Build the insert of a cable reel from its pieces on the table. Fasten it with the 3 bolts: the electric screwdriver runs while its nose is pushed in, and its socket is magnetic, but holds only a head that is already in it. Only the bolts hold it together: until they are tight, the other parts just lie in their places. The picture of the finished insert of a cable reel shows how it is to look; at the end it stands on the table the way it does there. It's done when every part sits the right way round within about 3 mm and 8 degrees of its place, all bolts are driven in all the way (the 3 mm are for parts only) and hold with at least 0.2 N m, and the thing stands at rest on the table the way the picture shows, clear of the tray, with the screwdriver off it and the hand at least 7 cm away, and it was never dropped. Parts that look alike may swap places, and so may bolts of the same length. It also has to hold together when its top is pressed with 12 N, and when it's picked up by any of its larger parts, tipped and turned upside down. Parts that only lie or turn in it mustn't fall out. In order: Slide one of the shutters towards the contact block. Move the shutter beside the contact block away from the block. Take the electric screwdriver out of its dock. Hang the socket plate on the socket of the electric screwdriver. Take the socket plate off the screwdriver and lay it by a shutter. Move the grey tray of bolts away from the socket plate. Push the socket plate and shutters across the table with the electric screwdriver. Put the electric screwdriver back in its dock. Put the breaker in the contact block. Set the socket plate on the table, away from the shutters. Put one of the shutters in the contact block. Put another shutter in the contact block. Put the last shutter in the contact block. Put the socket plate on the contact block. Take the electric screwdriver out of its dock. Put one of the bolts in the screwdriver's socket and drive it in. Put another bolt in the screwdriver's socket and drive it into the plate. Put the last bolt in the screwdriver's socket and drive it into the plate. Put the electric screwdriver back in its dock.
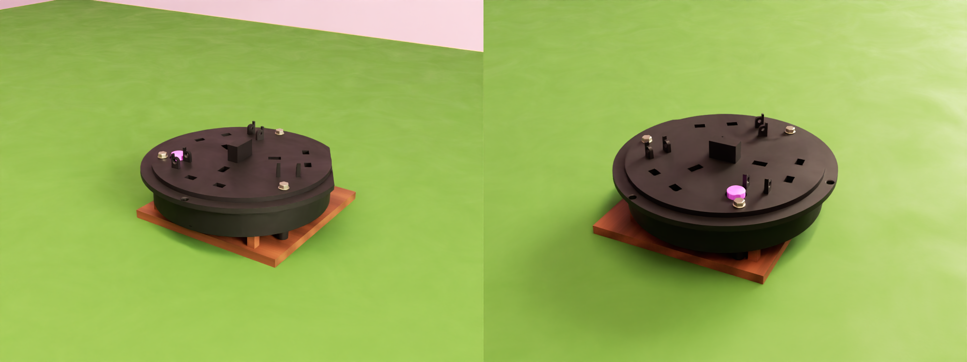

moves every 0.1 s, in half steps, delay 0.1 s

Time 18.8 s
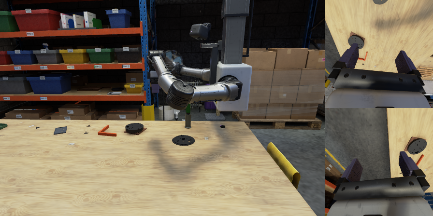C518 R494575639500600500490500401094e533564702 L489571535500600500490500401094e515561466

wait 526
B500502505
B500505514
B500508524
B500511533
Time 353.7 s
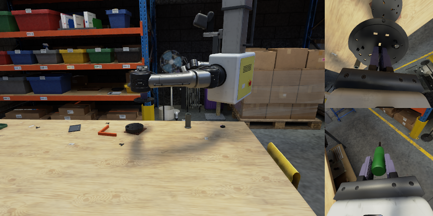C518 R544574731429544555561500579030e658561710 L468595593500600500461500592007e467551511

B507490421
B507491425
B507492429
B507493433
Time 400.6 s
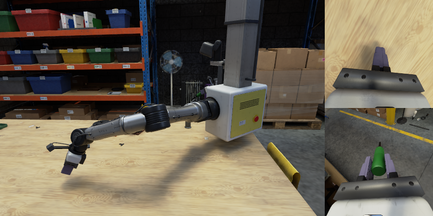C518 R590616704448544573582501558030e692606650 L389638443451586487473500596000e489575436

hold
hold
hold
hold
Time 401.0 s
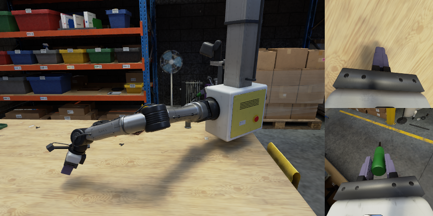C518 R590616704448544573582501558030e692606650 L389638443451586487473500596000e489575436

L499500502500498500540
L499500512501494498540
L497500528503486497540
L493498548504474493540
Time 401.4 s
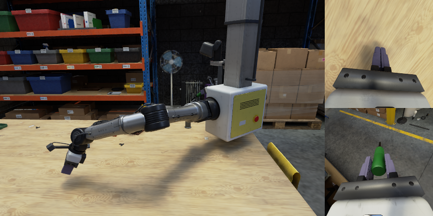C518 R590616703448544573582501558030e692606650 L389638445453587485468499595010e488575438

L489496565505466489540
L486496581507456488540
L486498590510450486540
L485500595510448486540
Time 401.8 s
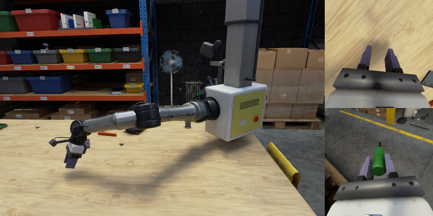C518 R590616703448544573582501558030e692606650 L387637461467592478441498580046e478577446

L484500599512448487540
L485500602511448489540
L486500600513448491500
L483500601515448492500
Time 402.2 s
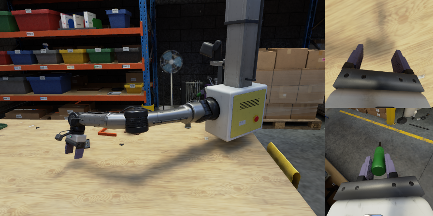C518 R590616703448544573582501558030e692606650 L384637482484596477415499552082e466588460

L480500598514448493500
L479500600516448494500
L481498601516448496500
L480496604517448498500
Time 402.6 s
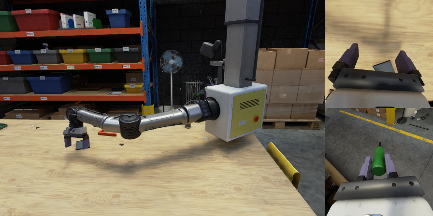C518 R590616703448544573582501558030e692606650 L380637503497599485401499515094e456600480

L481496603516450500500
L482498599514452502500e481500592
L482504590514456502500
L485508571512466503500
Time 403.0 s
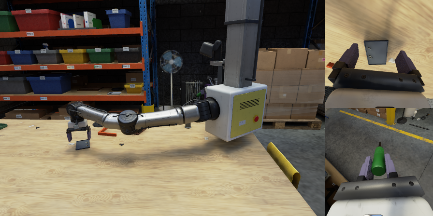C518 R590616704448544573582501558030e692606650 L376637524500600496402500479094e452602500

L489512547508476502500
L493514525504486501500
L497514512
hold
